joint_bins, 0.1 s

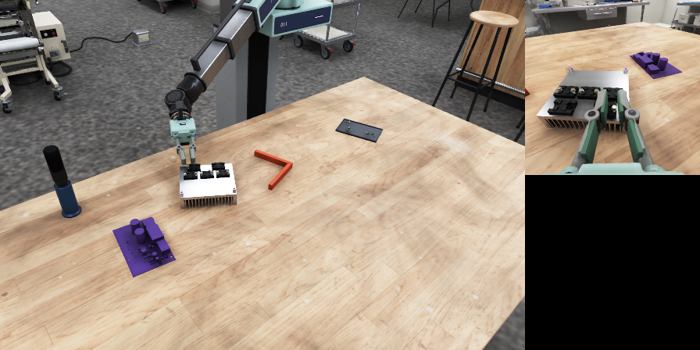R joints 68 68 153 153 94 -42 72, 518 -748 74, 88 -40 -24, -41 -91 1, 13. Torso joints 685. Base. Camera 1339 -1187 723, -59 52 -61, 64 77 4

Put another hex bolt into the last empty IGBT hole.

127 131 124 124 113 122 138 36 128 128 128 128
